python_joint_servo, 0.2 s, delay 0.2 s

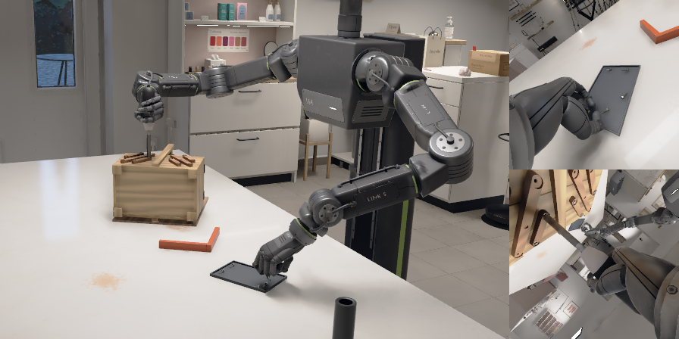R joints 51 57 -50 88 -41 55 14, 582 -191 287, 78 60 -17, -62 76 -18, 0, tips 13 39 102, 17 47 104, 5 28 97, -11 39 103, -24 40 91. L joints 8 65 -36 100 63 -31 17, 457 324 19, -4 -22 -97, -98 18 0, 4, tips 15 -28 90, 15 -51 91, 6 -37 62, -8 -34 56, -18 -32 50. Torso joints 740. Base. Camera 1152 1484 622, -47 -84 -26, -88 48 4
right.servo_j([0.883, 1.000, -0.874, 1.544, -0.720, 0.954, 0.237])
right.gripper.move(0.000)
right.move_thumb(0.013, 0.039, 0.102)
right.move_index(0.017, 0.047, 0.104)
right.move_middle(0.005, 0.028, 0.097)
right.move_ring(-0.011, 0.039, 0.103)
right.move_little(-0.024, 0.040, 0.091)
left.servo_j([0.141, 1.143, -0.626, 1.738, 1.097, -0.545, 0.289])
left.gripper.move(0.004)
left.move_thumb(0.015, -0.028, 0.090)
left.move_index(0.015, -0.051, 0.091)
left.move_middle(0.006, -0.037, 0.062)
left.move_ring(-0.008, -0.034, 0.056)
left.move_little(-0.018, -0.032, 0.050)
torso.move(0.740)
base.move(0.000, 0.000, 0.000)

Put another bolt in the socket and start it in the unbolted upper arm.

right.servo_j([0.886, 1.001, -0.876, 1.546, -0.722, 0.955, 0.244])
right.move_thumb(0.011, 0.050, 0.097)
right.move_index(0.016, 0.038, 0.100)
right.move_middle(0.005, 0.026, 0.095)
right.move_little(-0.023, 0.038, 0.091)
left.servo_j([0.125, 1.119, -0.621, 1.748, 1.025, -0.546, 0.343])
left.move_ring(-0.008, -0.034, 0.055)
left.move_little(-0.017, -0.032, 0.050)
